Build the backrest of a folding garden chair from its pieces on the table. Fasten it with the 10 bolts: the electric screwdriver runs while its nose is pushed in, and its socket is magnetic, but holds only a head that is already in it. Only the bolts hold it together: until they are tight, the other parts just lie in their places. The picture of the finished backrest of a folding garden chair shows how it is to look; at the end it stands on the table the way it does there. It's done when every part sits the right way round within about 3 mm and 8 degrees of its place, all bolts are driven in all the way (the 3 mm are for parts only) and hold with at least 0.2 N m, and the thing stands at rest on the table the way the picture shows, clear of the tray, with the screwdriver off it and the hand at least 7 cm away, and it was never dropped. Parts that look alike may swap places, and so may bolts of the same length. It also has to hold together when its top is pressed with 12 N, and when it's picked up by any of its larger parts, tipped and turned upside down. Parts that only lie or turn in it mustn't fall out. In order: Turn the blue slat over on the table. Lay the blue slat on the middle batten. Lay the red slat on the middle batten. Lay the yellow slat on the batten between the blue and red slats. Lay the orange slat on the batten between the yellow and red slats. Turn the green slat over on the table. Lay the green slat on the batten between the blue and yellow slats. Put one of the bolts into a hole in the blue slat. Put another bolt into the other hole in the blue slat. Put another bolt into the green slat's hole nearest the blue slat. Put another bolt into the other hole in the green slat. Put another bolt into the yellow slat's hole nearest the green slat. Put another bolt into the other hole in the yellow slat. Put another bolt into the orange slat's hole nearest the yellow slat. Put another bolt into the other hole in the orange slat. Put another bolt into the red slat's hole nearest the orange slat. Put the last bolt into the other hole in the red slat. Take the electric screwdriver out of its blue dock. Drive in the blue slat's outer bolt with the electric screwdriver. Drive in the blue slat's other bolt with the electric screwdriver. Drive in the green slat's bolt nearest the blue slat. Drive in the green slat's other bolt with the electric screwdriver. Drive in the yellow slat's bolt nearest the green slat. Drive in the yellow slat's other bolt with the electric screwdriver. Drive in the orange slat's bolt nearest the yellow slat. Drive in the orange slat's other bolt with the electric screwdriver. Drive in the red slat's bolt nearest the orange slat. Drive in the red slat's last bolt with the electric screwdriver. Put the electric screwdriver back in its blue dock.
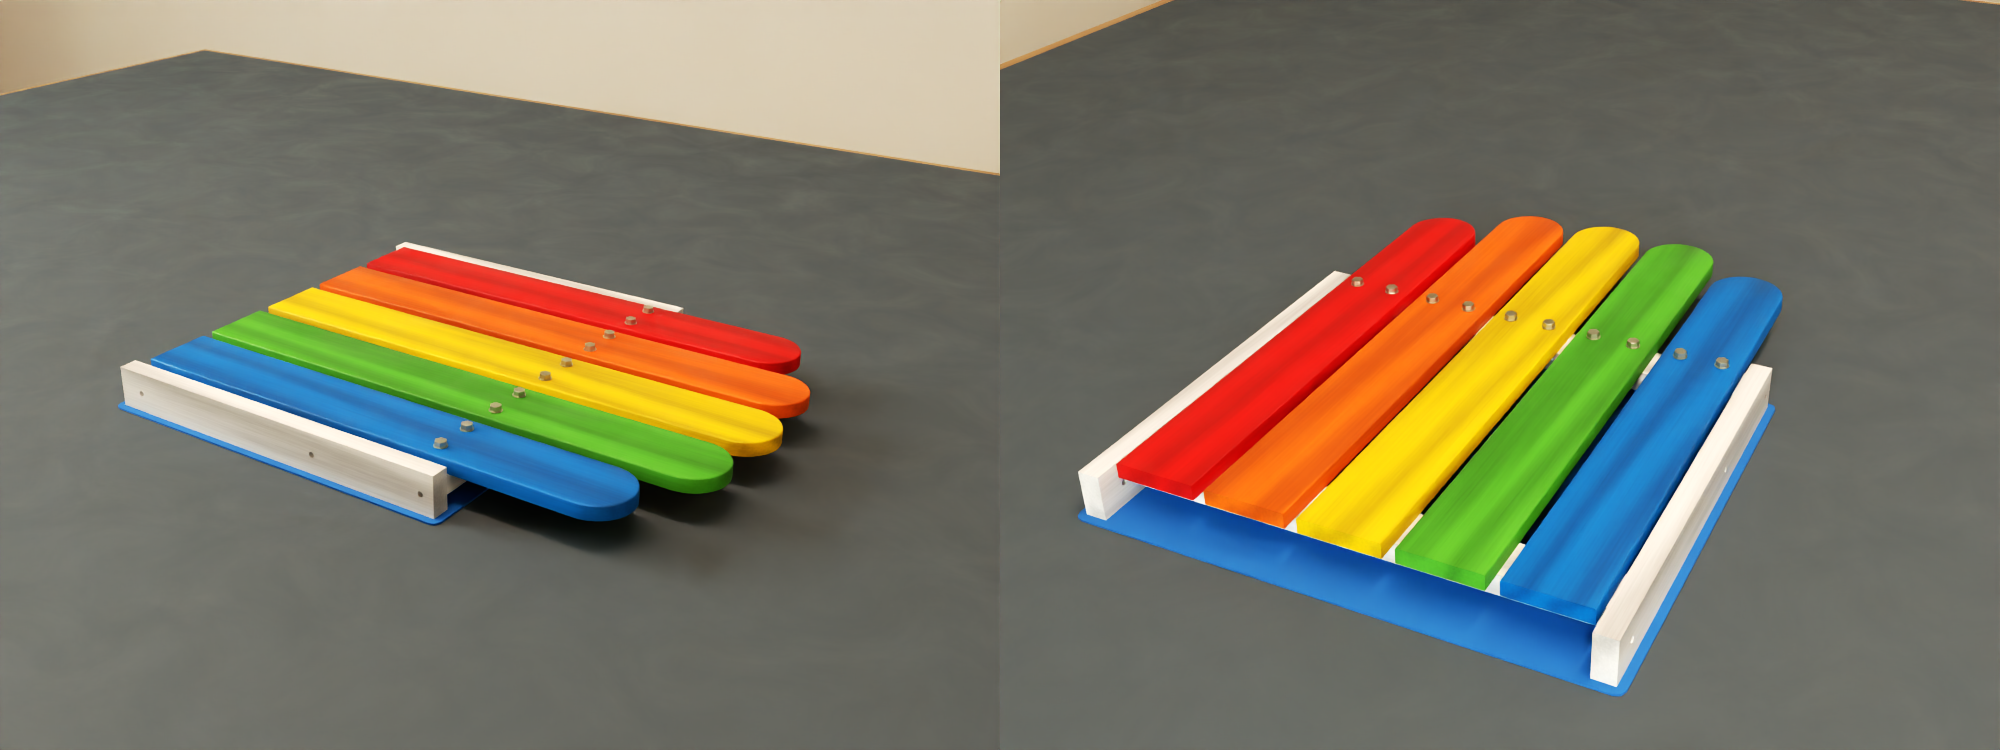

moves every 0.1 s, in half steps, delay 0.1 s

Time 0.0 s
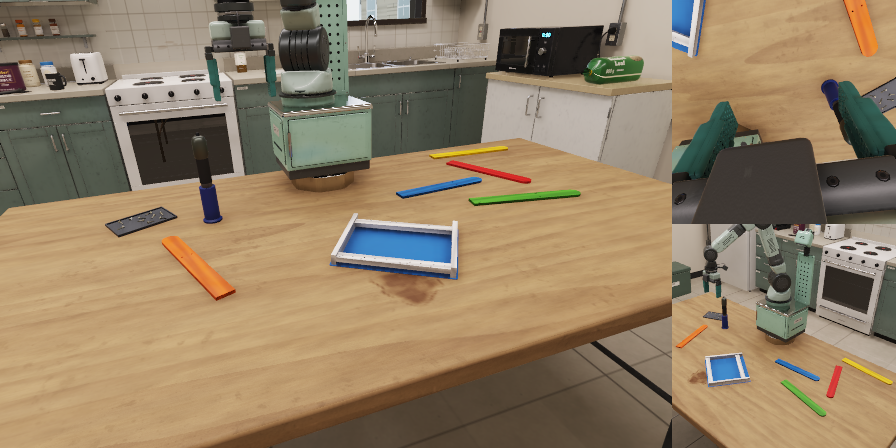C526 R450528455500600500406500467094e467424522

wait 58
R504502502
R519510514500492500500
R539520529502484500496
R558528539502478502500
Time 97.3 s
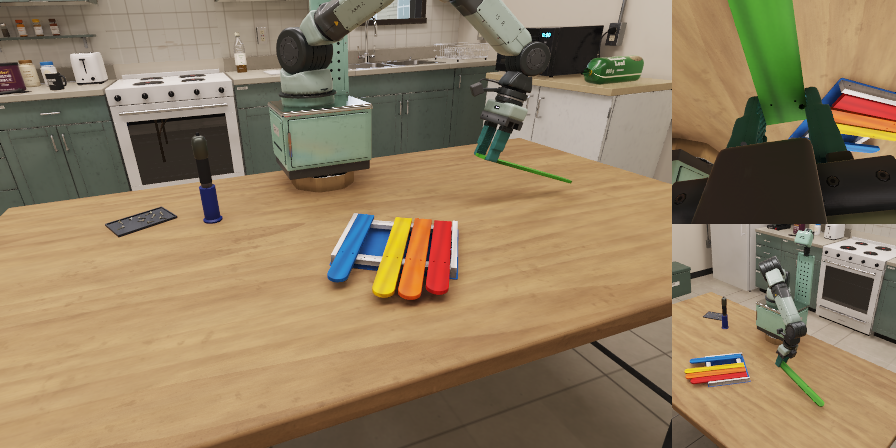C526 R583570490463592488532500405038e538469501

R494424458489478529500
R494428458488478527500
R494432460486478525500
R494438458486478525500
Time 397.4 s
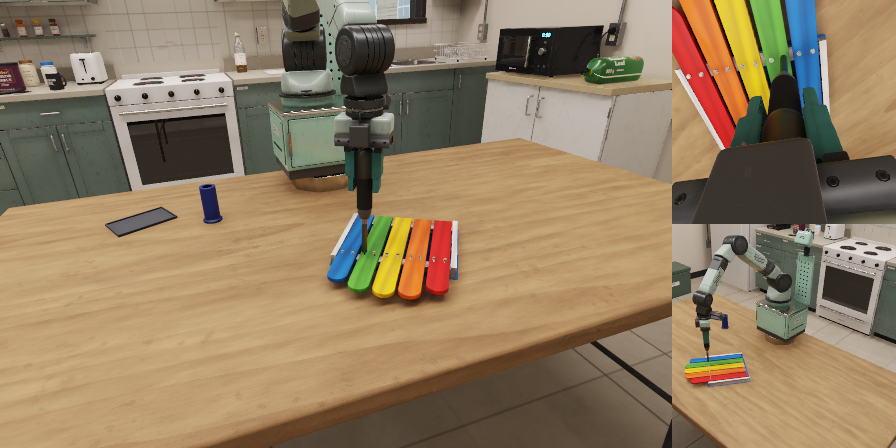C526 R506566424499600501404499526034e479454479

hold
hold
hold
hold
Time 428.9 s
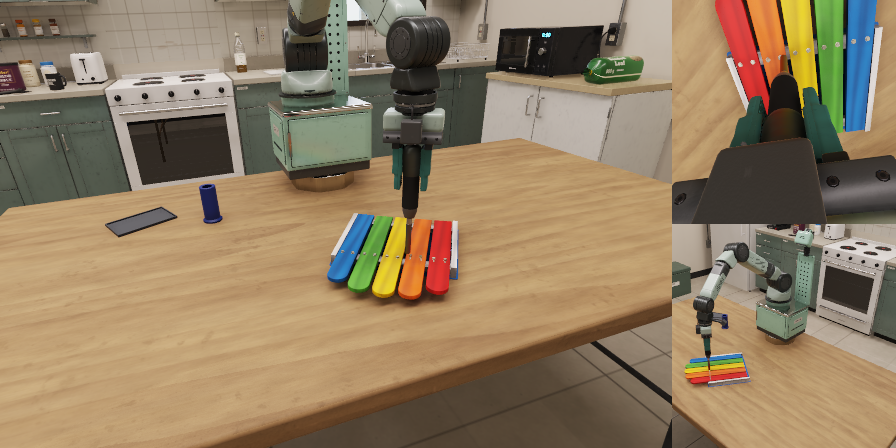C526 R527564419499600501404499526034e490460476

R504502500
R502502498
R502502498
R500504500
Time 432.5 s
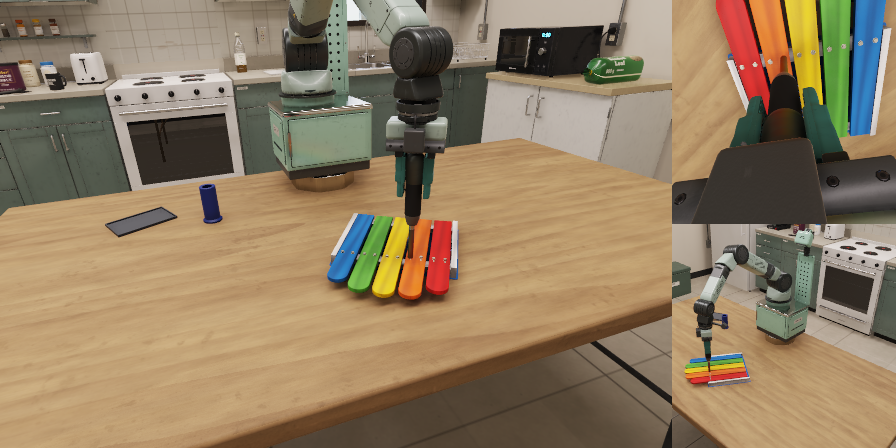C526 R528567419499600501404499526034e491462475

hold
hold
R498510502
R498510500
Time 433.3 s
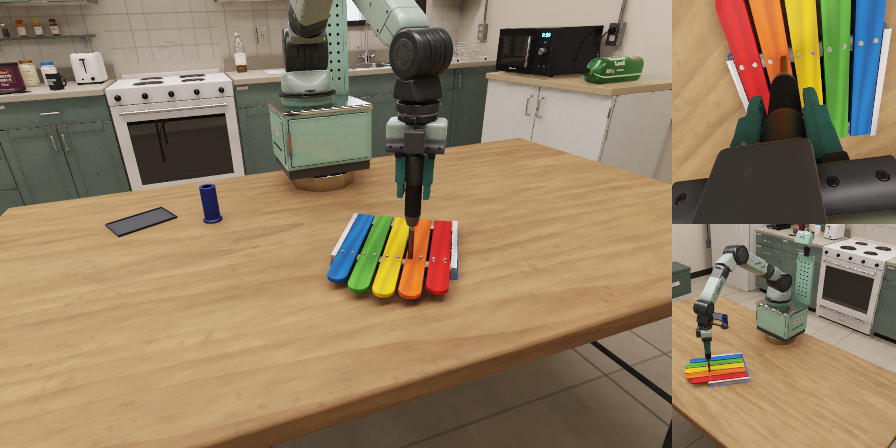C526 R528567419499600501404499526034e491462475

hold
R500512500
hold
hold
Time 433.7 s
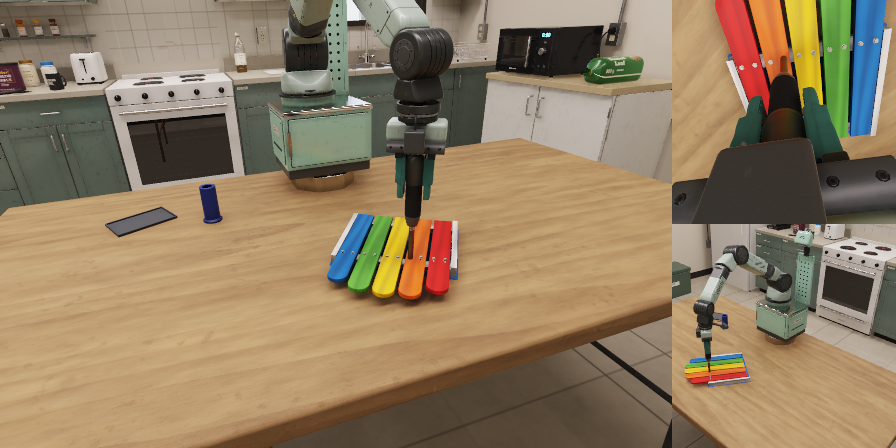C526 R528568419499600501404499526034e491463474

hold
hold
hold
hold
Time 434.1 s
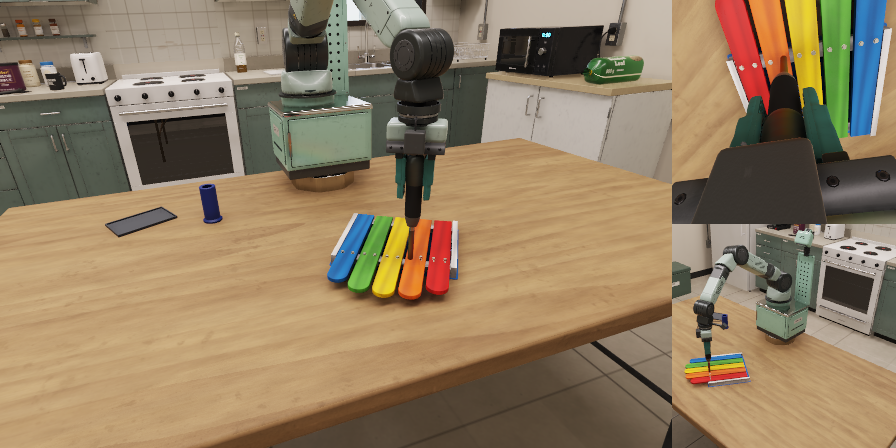C526 R528568419499600501404499526034e491463474

hold
hold
hold
R498496500
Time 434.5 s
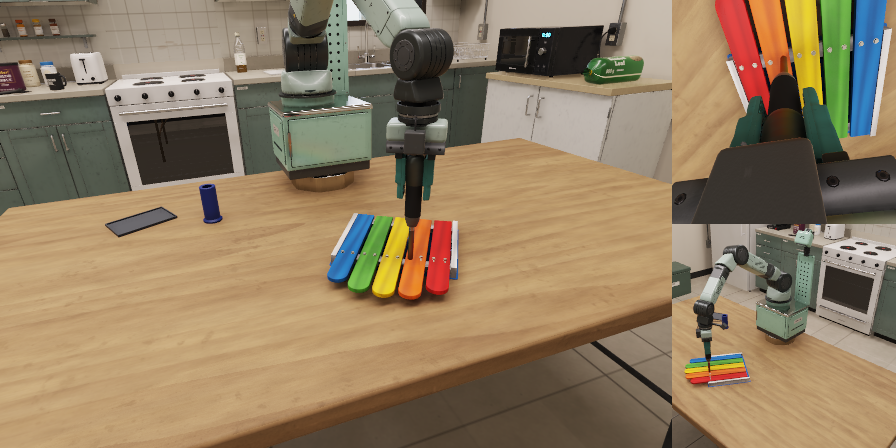C526 R528568419499600501403499526034e491463474

R498468500
R498458500
R506474497
R510498495
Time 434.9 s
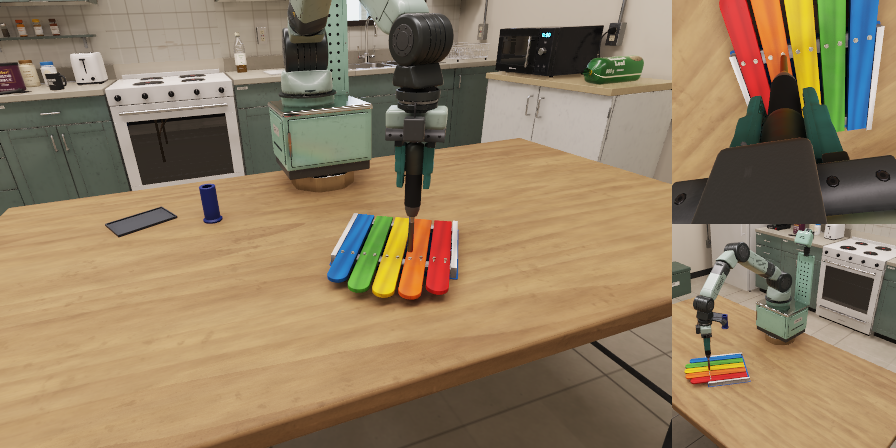C526 R528562419500600500404500526034e491459476

R508508497
R506504497
hold
hold
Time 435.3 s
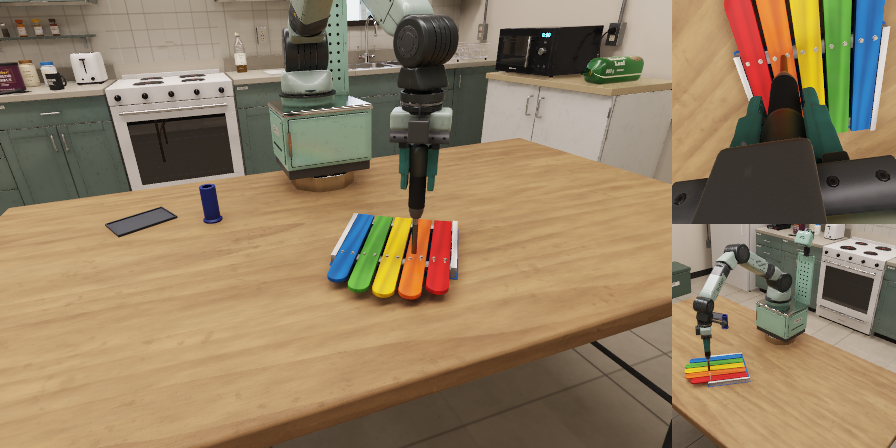C526 R529563418500600501404499526034e492461476

hold
hold
hold
R502498500
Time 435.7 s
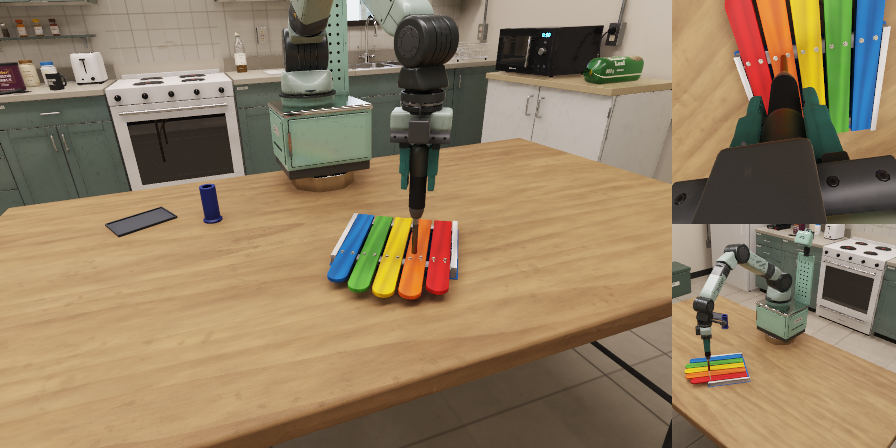C526 R529563418500600501404499526034e492461476

R504500500
R508500499
R508500497
R508500497
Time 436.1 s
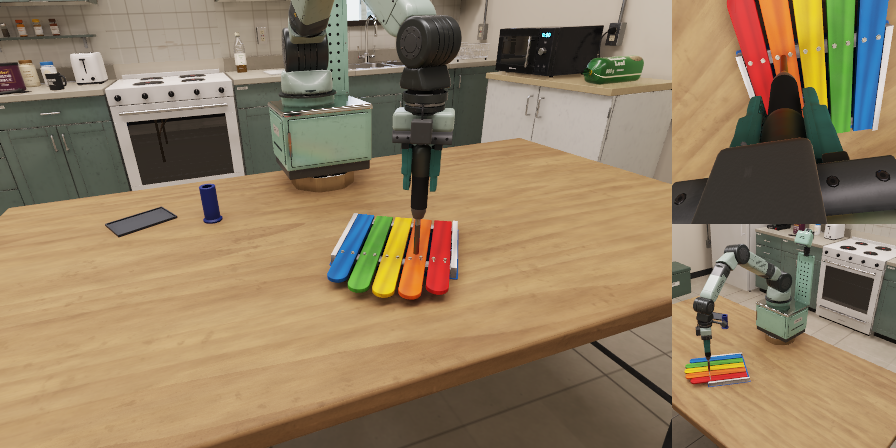C526 R531564418500600501404499526034e493462475

R508500499
R508500499
R504500500
R502502500
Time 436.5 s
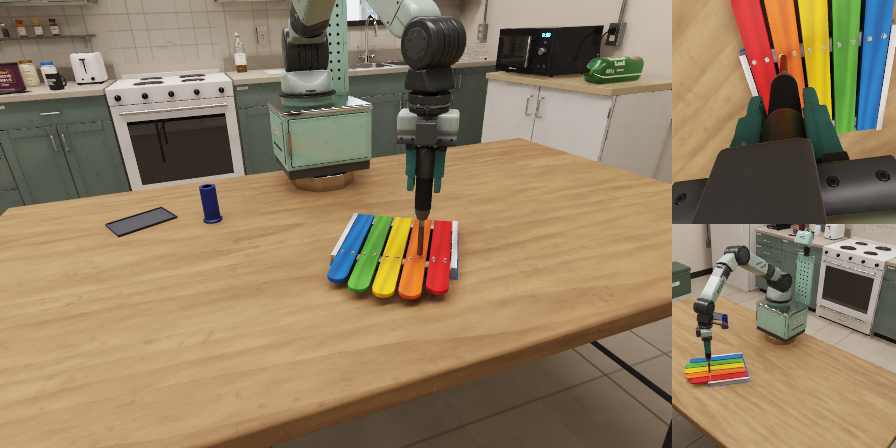C526 R532564418500600501404499526034e494462475

R502502500
R502502500
R502504500
R502506500
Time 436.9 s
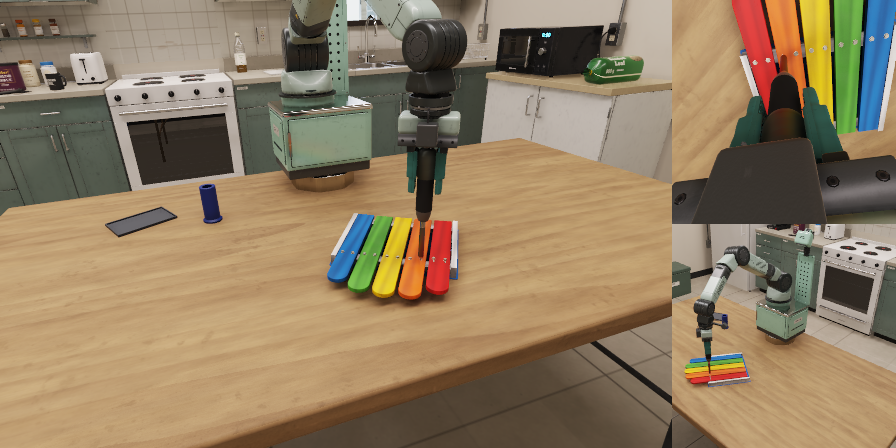C526 R532565418500600500404499526034e494463475

R500508502
R500510502
R500506502
R500508502
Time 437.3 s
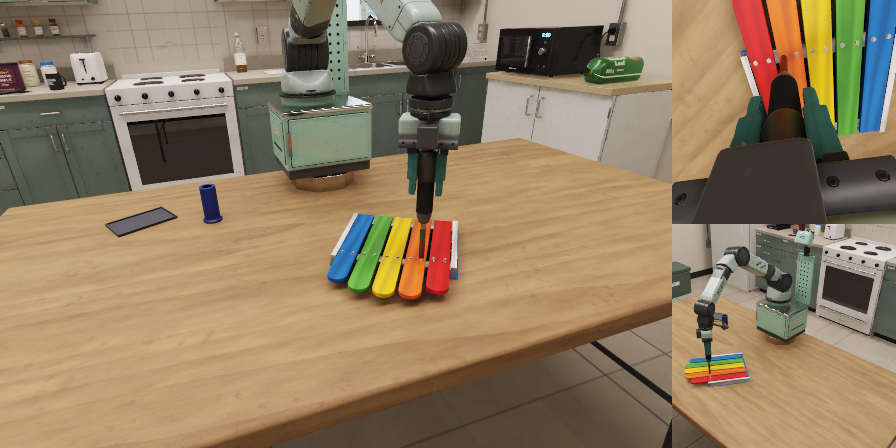C526 R533566418500600500404500526034e494463475

hold
hold
hold
hold
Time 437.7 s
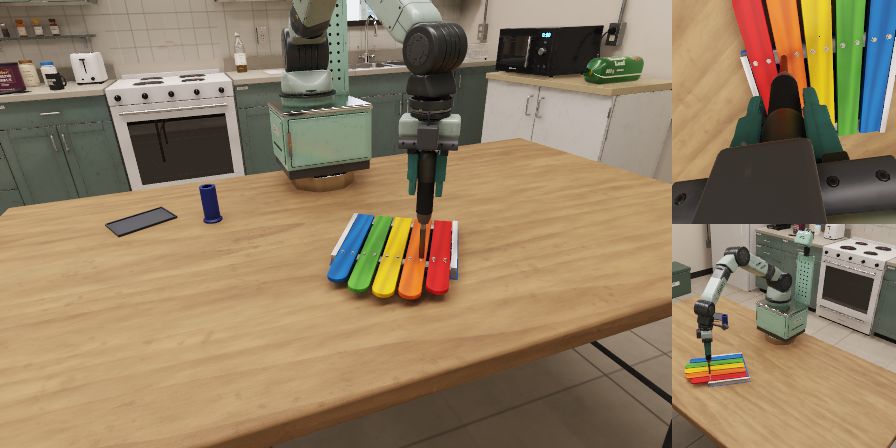C526 R533566418500600500404500526034e494463475

hold
R500508500
R500512500
R498512502
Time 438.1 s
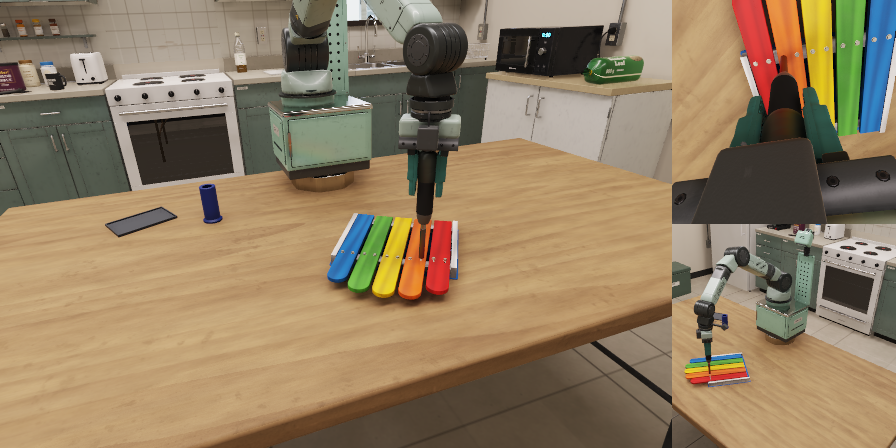C526 R533566418499600501404499526034e494464474

R500512502
R500512502
hold
hold
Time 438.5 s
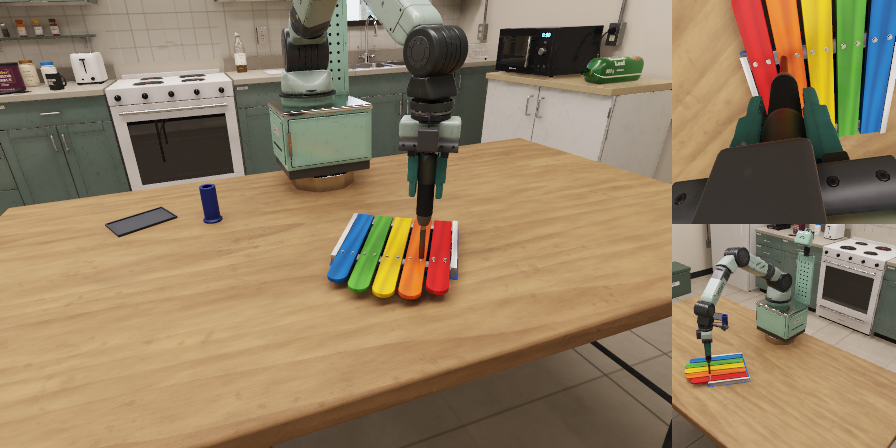C526 R533567418499600500404499526034e494464474

hold
hold
hold
hold
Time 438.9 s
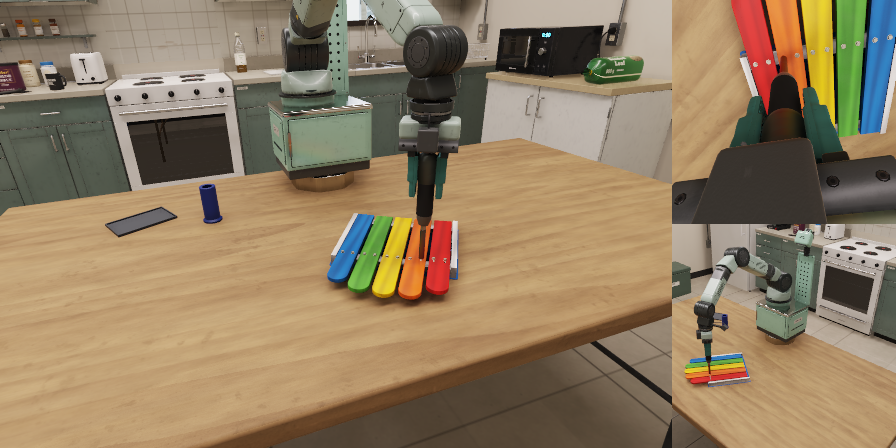C526 R533567418499600500404499526034e494464474

hold
R500510502
hold
hold
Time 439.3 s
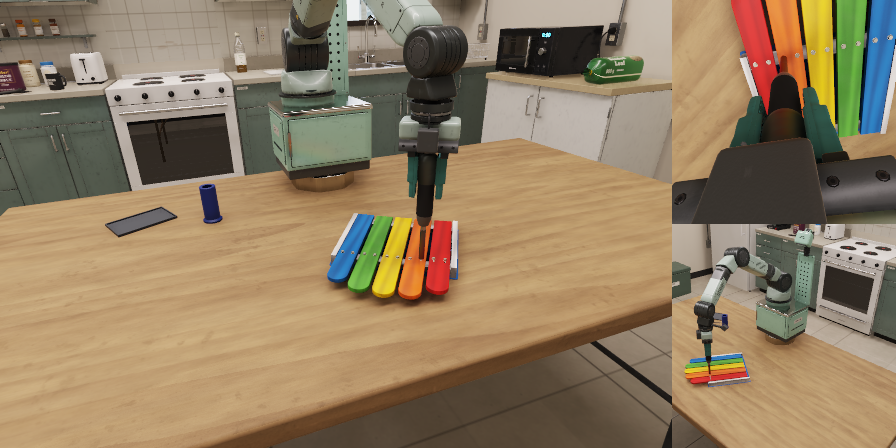C526 R533567418499600500404499526034e495464474

R500510500
hold
hold
R498510502
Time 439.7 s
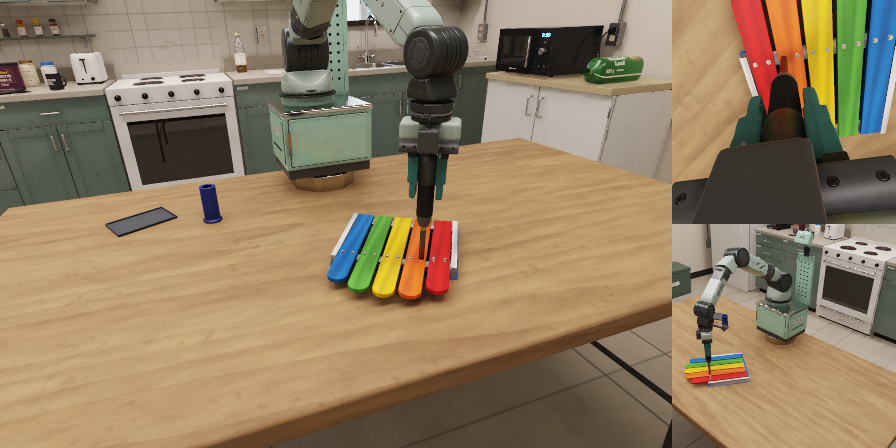C526 R533567417499600501404499526034e495465474

hold
hold
hold
R500510502
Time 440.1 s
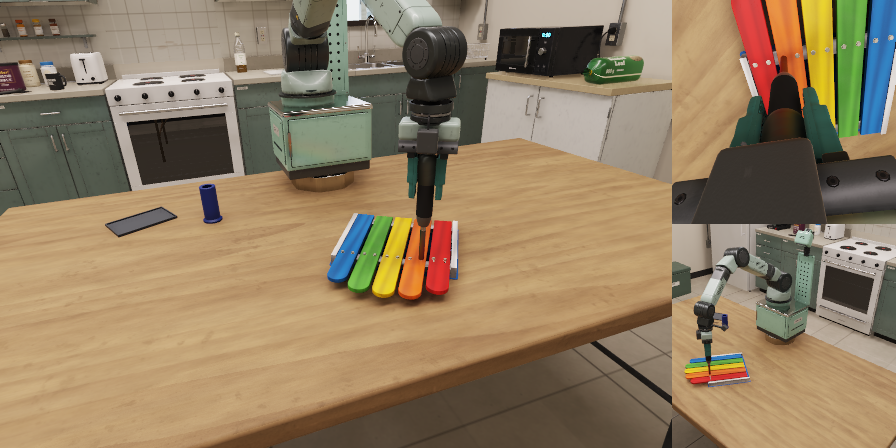C526 R533567418500600501404499526034e494464474

hold
hold
R498510500
hold
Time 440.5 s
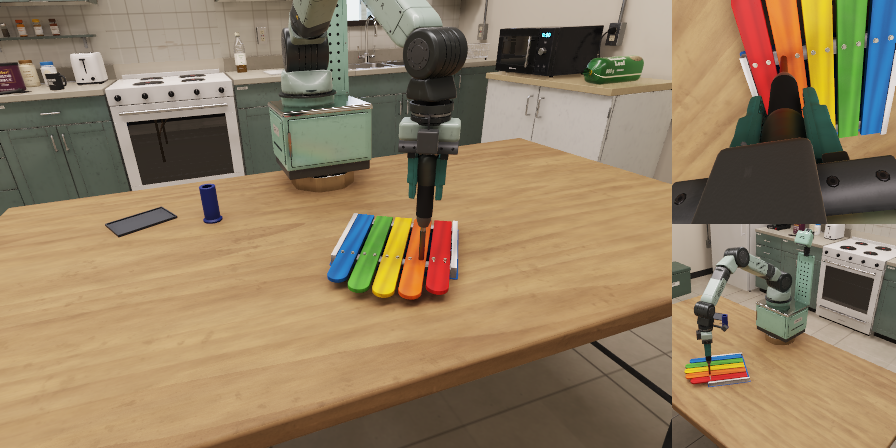C526 R533568417500600501404499526034e494464474

R500512502
hold
hold
hold
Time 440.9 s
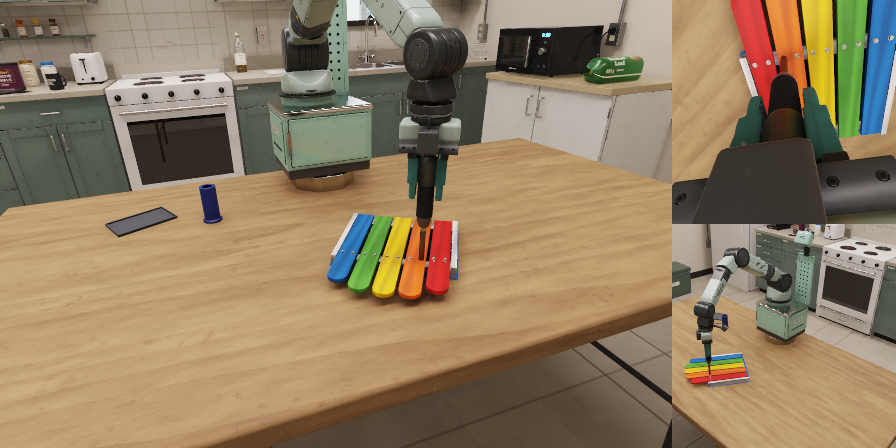C526 R533568418499600501404499526034e495465474

hold
hold
hold
hold
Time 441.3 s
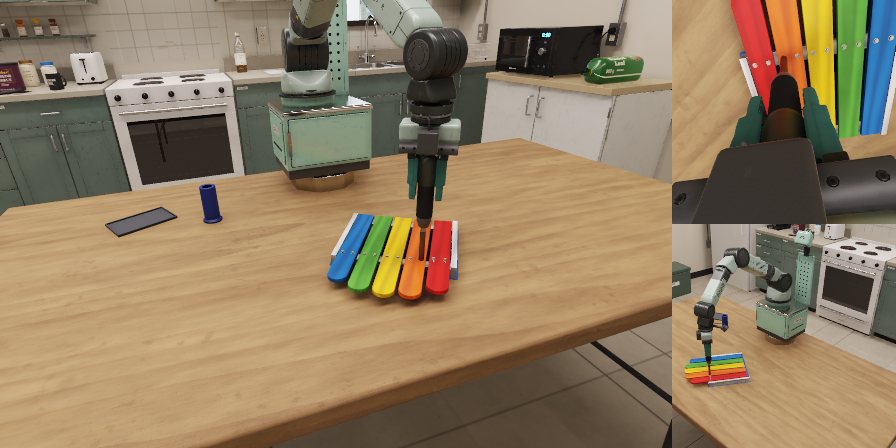C526 R533568418499600501404499526034e495465474

hold
hold
hold
hold
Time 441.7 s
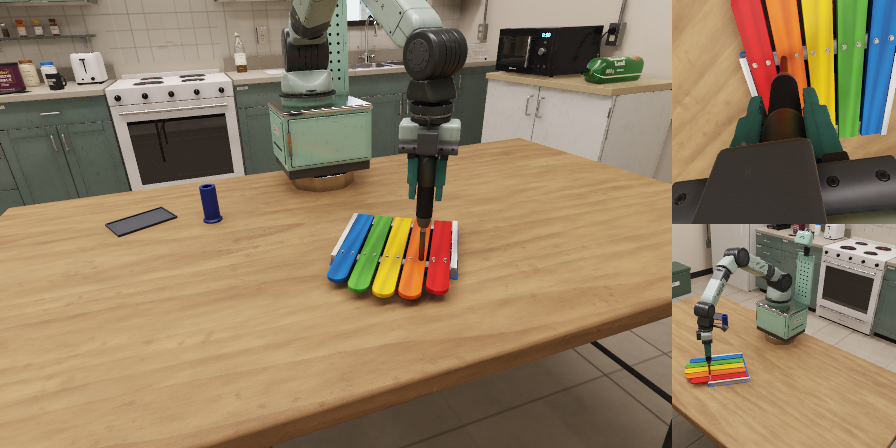C526 R533568418499600500404499526034e495465474

hold
R498504500
R500478502
R502456502
R508466499
R514490495
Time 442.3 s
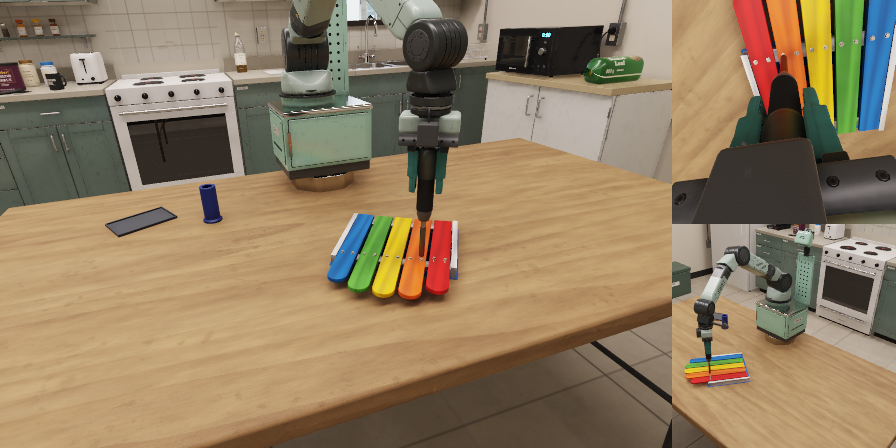C526 R533562417500600500404500526034e494462476

R516506495
R511504493
hold
R502500500
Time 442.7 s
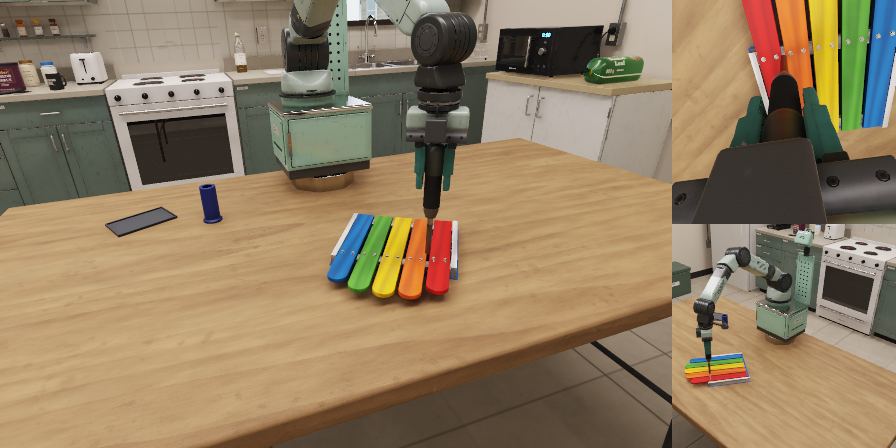C526 R536563417499600501404499526034e496464475

hold
R500498500
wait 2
R502500500
R504500500
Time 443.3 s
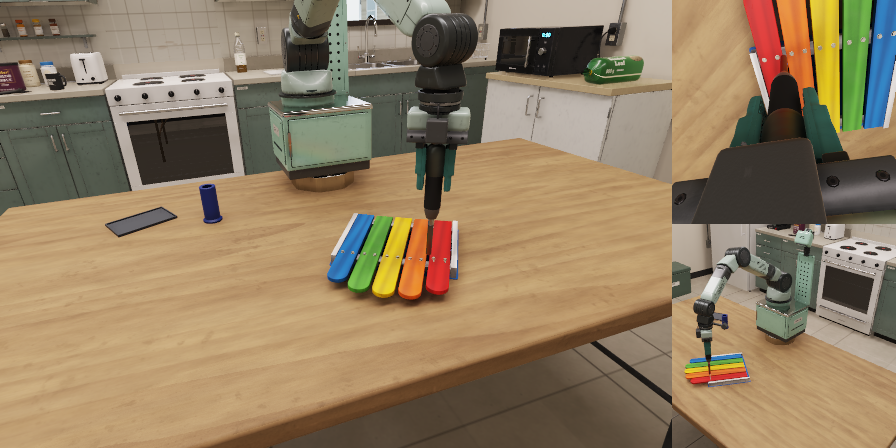C526 R536563417500600501404499526034e496464475

R508500497
R508500497
R510500497
R510498497
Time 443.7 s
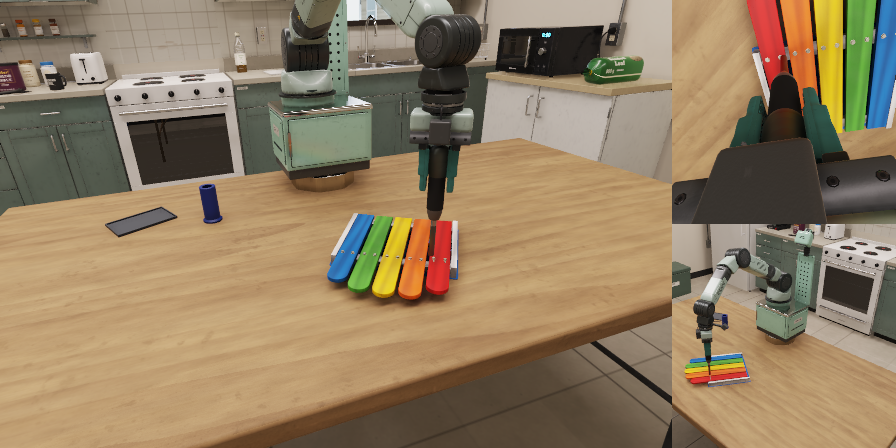C526 R537564416500600501404499526034e497465474

R506500499
R502502500
R500502500
R500502500
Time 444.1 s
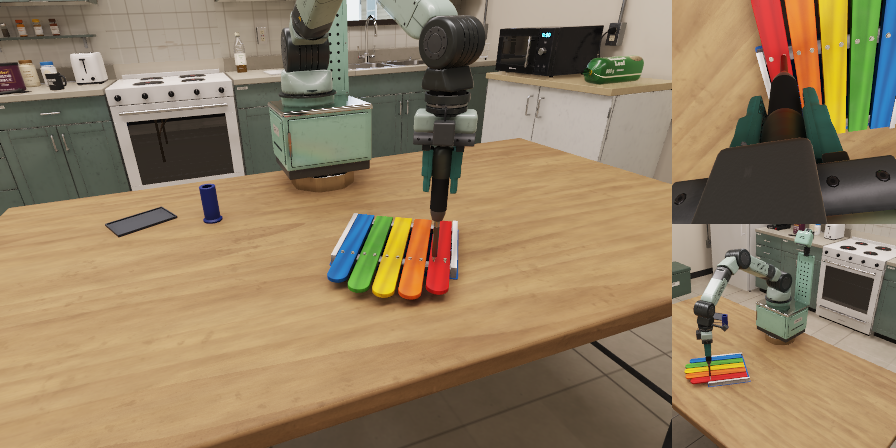C526 R538564416500600501404499526034e498466474

R498504500
R498506500
R498506500
R500508500
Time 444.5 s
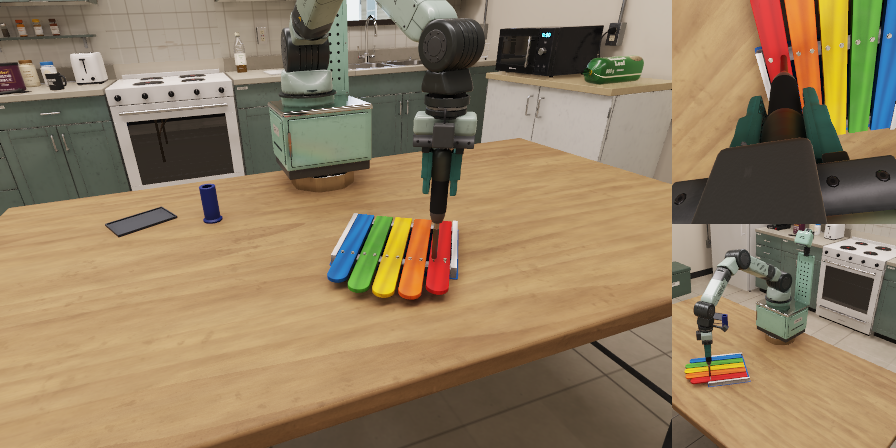C526 R538565416500600501404499526034e498466474

R500510502
hold
R502508500
hold
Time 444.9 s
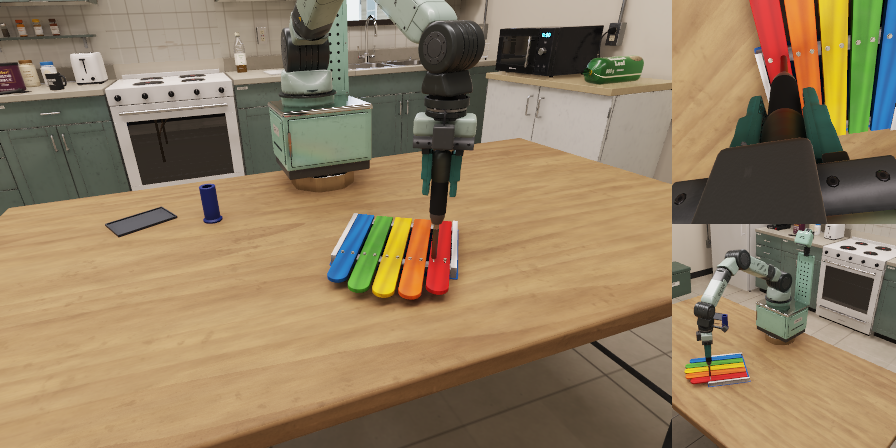C526 R538565416499600501404499526034e498467474

hold
hold
hold
R500506500
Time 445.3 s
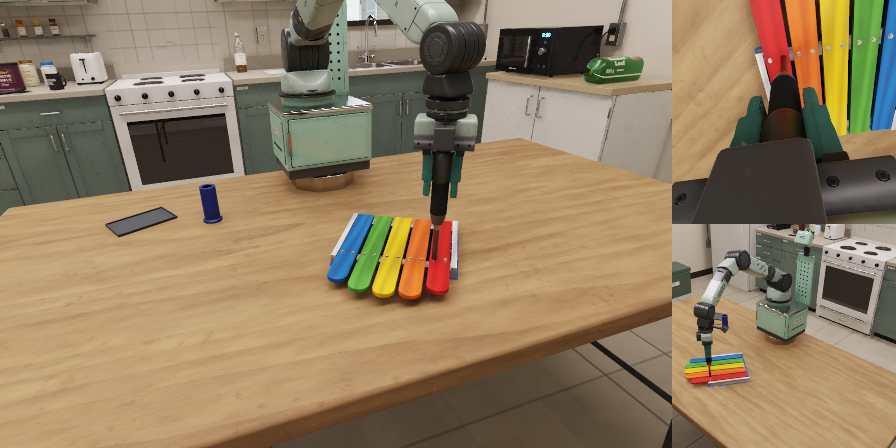C526 R538566416499600501404499526034e498467474

R500510502
R500512502
R500512502
hold
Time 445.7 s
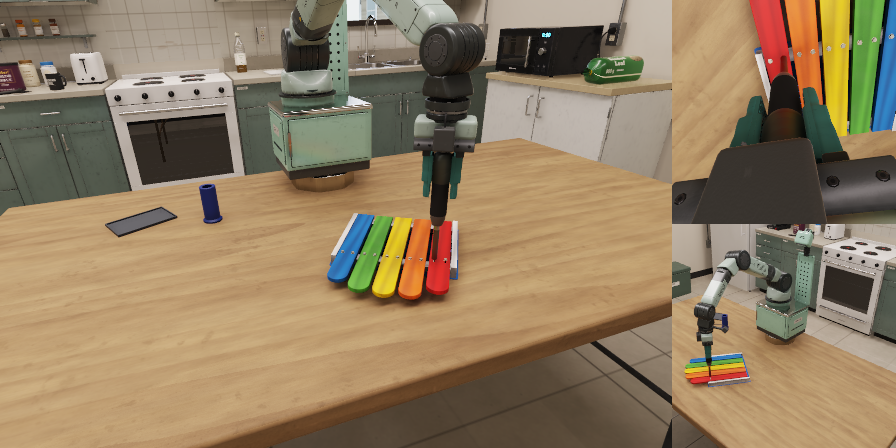C526 R538566416499600501404499526034e498467474

hold
hold
R500512500
hold
